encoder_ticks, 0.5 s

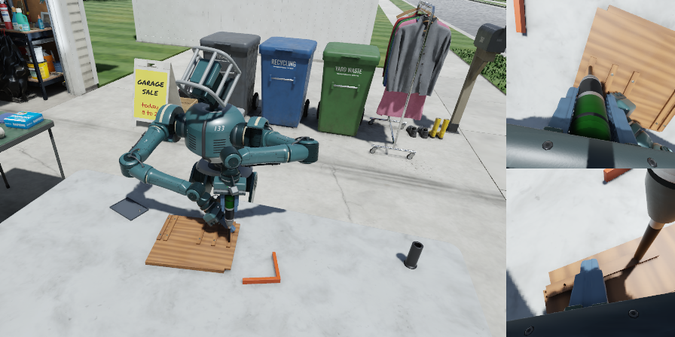R joints 78 5 -98 92 -101 36 -2, 380 209 36, 0 72 -70, 100 0 0, 0. L joints 111 50 -98 104 -75 94 -111, 443 220 189, 0 -1 -100, 26 -97 1, 35. Torso joints 280. Base. Camera 1360 533 930, -83 -21 -51, -27 96 4
2939,2102,931,3091,901,2453,2026,0,3309,2613,928,3235,1196,3114,789,35,280,0,0,2048

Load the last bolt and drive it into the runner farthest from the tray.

2937,2100,928,3087,903,2458,2025,0,3334,2605,949,3212,1222,3152,782,0,280,0,0,2048
